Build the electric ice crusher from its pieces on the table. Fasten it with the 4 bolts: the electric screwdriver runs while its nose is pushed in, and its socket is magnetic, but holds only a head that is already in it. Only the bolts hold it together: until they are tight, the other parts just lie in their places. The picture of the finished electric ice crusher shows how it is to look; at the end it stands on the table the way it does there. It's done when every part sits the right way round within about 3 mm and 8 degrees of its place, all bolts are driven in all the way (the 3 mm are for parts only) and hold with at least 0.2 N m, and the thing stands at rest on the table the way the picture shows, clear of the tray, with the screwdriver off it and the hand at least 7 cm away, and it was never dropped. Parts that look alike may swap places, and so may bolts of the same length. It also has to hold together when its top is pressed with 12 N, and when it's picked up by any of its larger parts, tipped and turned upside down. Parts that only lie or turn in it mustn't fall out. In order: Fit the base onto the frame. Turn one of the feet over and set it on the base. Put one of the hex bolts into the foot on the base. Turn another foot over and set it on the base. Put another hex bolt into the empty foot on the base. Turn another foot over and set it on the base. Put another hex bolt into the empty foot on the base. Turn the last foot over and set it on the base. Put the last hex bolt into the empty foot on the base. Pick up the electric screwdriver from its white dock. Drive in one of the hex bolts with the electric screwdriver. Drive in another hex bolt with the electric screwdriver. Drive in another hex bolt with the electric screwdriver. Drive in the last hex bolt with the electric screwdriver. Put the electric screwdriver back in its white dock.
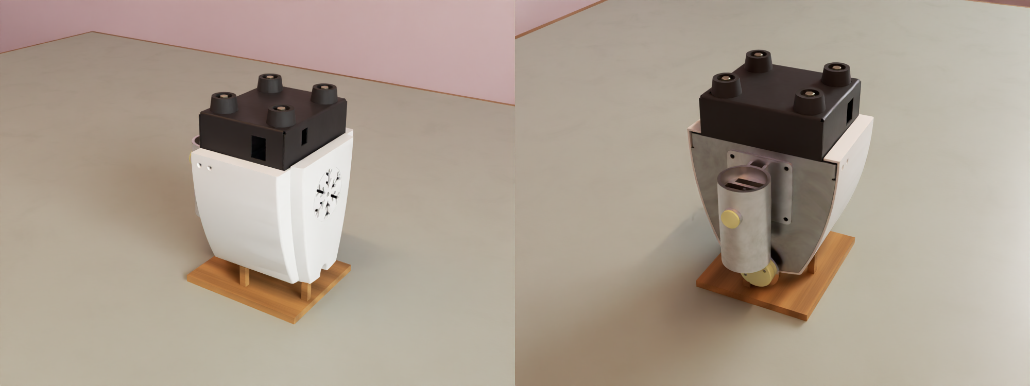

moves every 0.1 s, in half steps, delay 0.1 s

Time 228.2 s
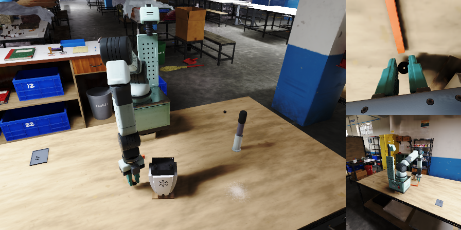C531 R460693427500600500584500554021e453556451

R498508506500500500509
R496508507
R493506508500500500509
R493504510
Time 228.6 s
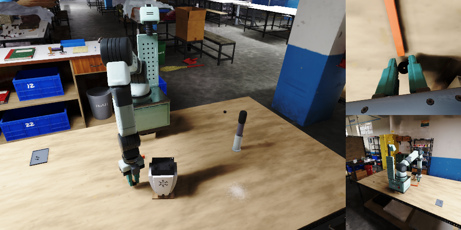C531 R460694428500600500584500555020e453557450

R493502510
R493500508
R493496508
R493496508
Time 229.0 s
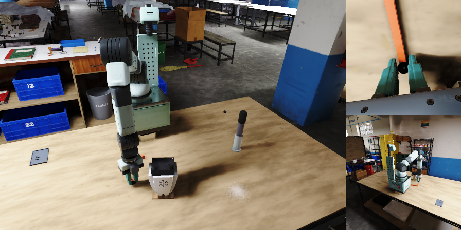C531 R458694430500600500584500555021e453557450

R495496511
R495498509
R496500507
R493502508
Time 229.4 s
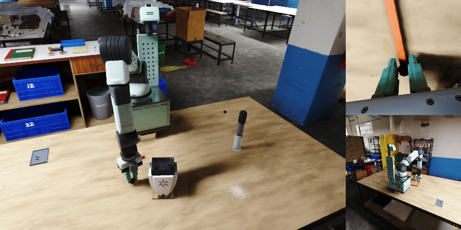C531 R457694432500600500584500555021e452556451

R493502508
R493504508
R495504509
R496504507
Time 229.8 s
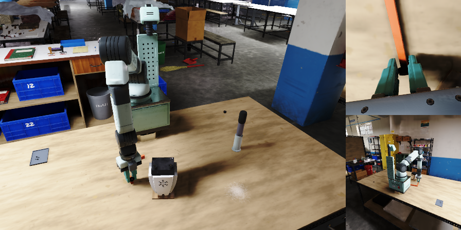C531 R456694434500600500584500555021e452556451

R496504505
R496502505
R497502503500500500515
R499500502500500500508
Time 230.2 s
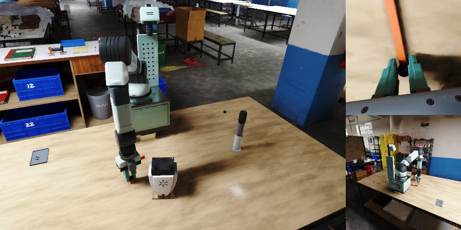C531 R455695435500600500584500555021e452556451

R500500500
hold
hold
hold
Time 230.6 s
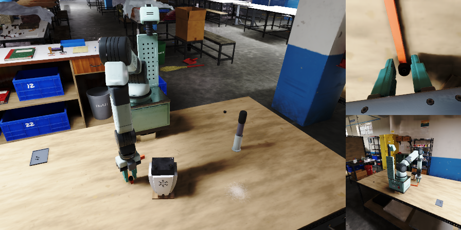C531 R455695435500600501584500555029e452556451

hold
R500496500
R500492500
R500492500
hold
R500498500
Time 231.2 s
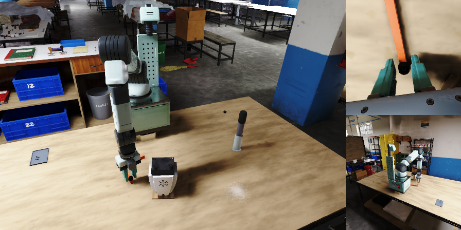C531 R455694435500600501584500555029e452555451

R500498500500500500497
R500500500498500499496
hold
R500500500500500500497
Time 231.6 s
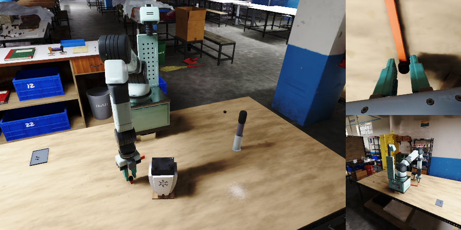C531 R455693435500600500584500555025e452555452

hold
R501500498500500500497
hold
R500500500
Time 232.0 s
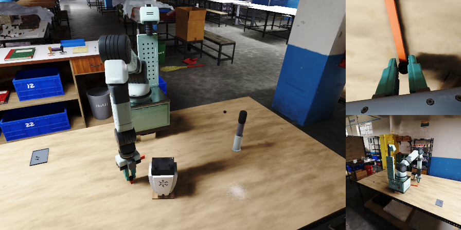C531 R455693435500600500584500555020e452555452

hold
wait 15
R500494500
R500486500
R504468501500502500500
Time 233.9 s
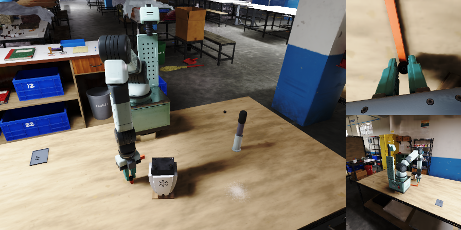C531 R455693435500600500584500555020e452555452

R508446500
R516426496500510500500
R522414496500524500500e492436554
R533410495500538500500
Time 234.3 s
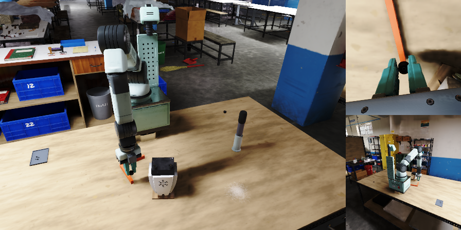C531 R457683435500600500585500552020e450546458

R542412494502548501500
R550418492502552499500
R559422490501556498500
R564432490500554500500
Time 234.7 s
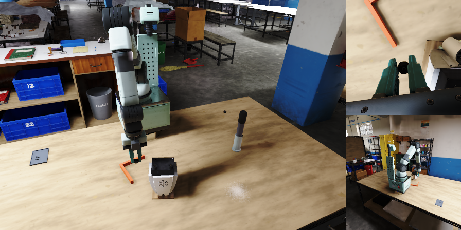C531 R465664434500600500597500523020e454534470

R572436490500554500500
R567452491500550500500
R559472492500542500500
R542494494500530500500
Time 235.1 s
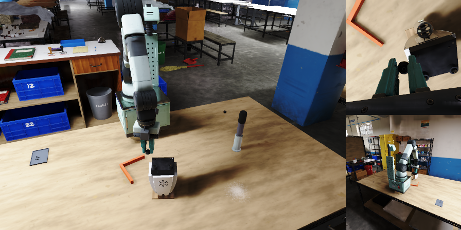C531 R479651431500600500599500484020e463528479

R524512497500518500500
R508518500
R502512501
hold
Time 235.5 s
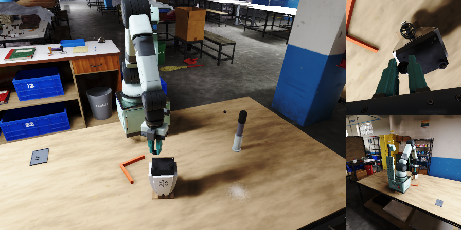C531 R485652431500600500595500469020e468529478

hold
hold
R502500501
hold
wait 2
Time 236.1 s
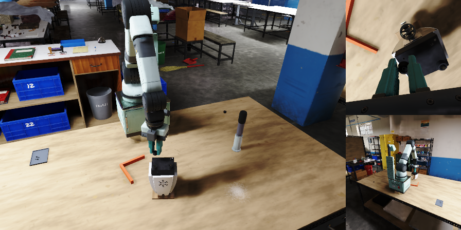C531 R485653431500600500595500469020e468529478

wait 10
R500502500
R500506500
R500512500
R500518500
R500520500
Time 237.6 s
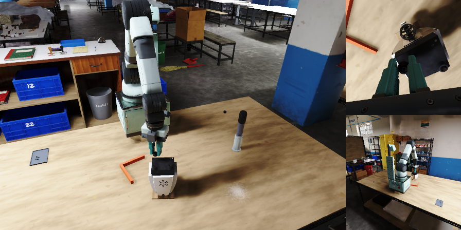C531 R485654431500600500595500469020e468530477

R500520500
R500518500
R500516500
R500512500
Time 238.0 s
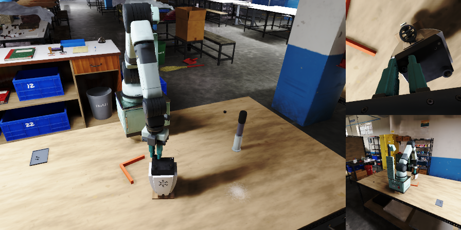C531 R485658431500600500595500469020e469532474

R500508500
hold
R500502500
hold
hold
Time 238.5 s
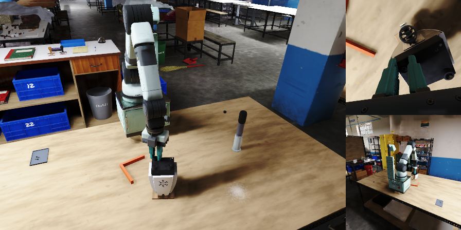C531 R485660431500600500595500469020e470533473

hold
hold
hold
hold
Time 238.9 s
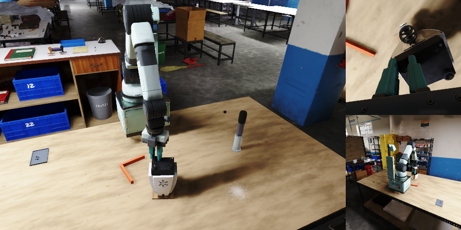C531 R485660431500600500595500469020e470533473

hold
hold
hold
hold
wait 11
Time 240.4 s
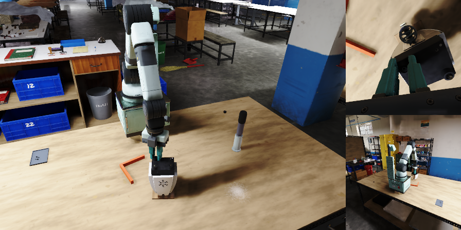C531 R485660431500600500595500469020e470533473

hold
hold
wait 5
R500500500500500500510
hold
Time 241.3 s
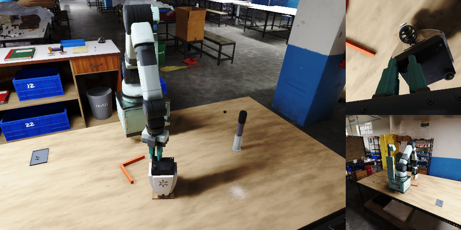C531 R485660431500600500595500469020e470533473

hold
hold
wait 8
R498494499
R496484501
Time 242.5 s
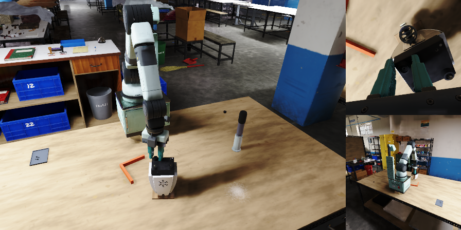C531 R485660431500600500595500469030e470533473

R482472505
R459464511500502500500
R433464516501508498500
R412476522501514498500
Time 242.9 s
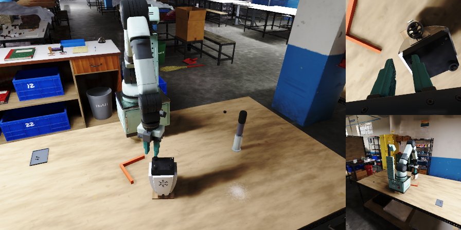C531 R480654432500600500595500469030e466530477

R399488524501520498500
R397498524501526498500
R398508522501528496500
R397512524499530496500
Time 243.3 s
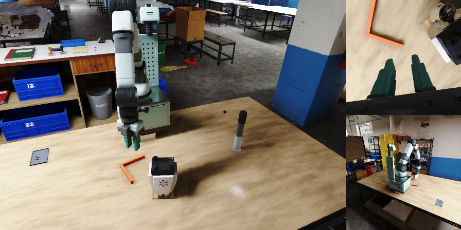C531 R459652437502600500589498454030e456525482

R398516526501530498500
R396518526501530498500
R399522524501530496500
R397522524501530496500
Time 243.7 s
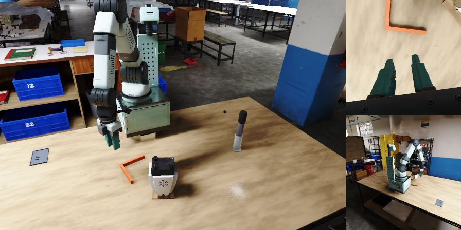C531 R438655442505600499577496436030e444525483

R399524524501530496500
R401524525501530498500
R398526526501530498500e426522503
R401526525501528496500
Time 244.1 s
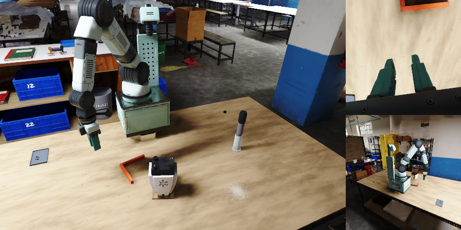C531 R416660448507600499560495420030e430529482

R397528524501530496500
R401528523503530497500
R401528525503530497500
R396528526503530497500
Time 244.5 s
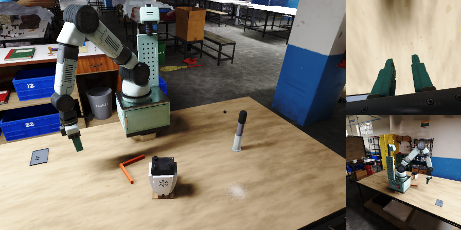C531 R395666453510599498542494409030e415534483

R401528523501530496500
R401530523501530496500
R401534525503530497500
R403534523503528497500
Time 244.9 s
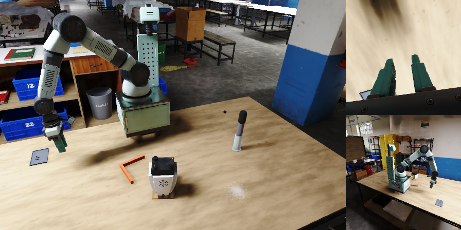C531 R374672458513599497521495402030e402543485

R403534523503530497500
R401536525503530497500
R403538525503530497500
R410538523503528497500
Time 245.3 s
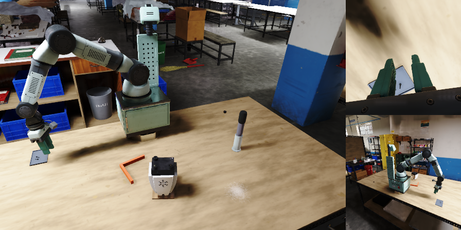C531 R354680463515599497499497400030e390554486

R417538521503528497500
R433536514503524497500
R453530509502516499500
R474526505502508501500
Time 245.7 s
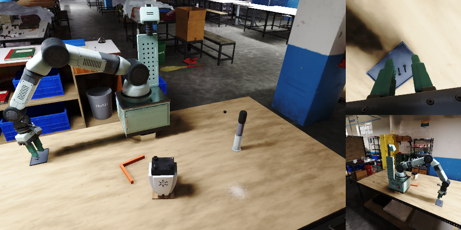C531 R338687467517598496481500402030e380568487

R484518504
R493510502500502500500
R498504499
hold
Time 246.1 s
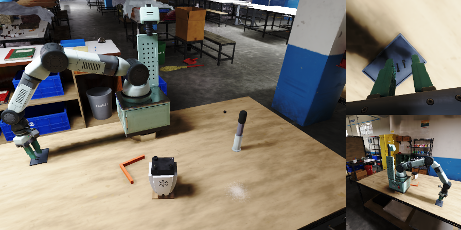C531 R335691468517598496478500402030e378573487

hold
hold
R500500500
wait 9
R500502500500500500485
R502504501
R504510501
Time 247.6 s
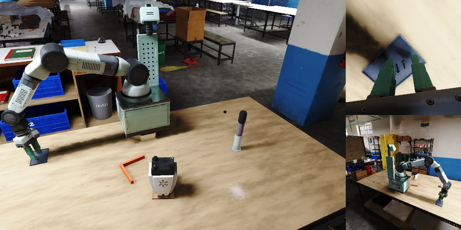C531 R335691468517598496478500402030e378573487

R508516500
R511520499
R509518498
R506516500
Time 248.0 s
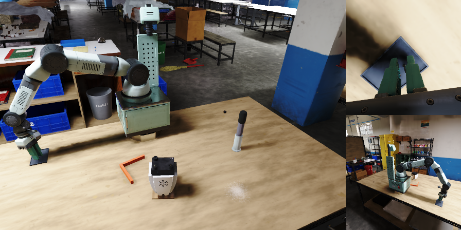C531 R337694468517598496478500402015e378575487

R504512499
R504506499500498500500
R502502499
hold
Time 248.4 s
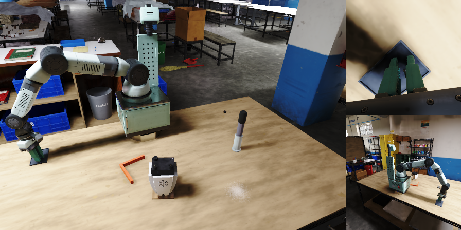C531 R338696467517598496478500402015e377576486

R500502500
hold
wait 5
R500502500
hold
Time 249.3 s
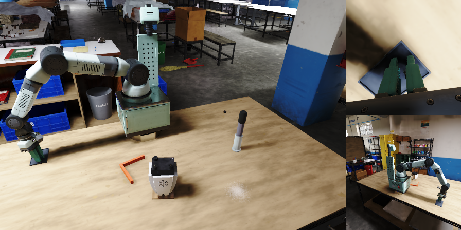C531 R338697467517598497479500402015e377576486

R500504500
R500504500
R500504500
hold
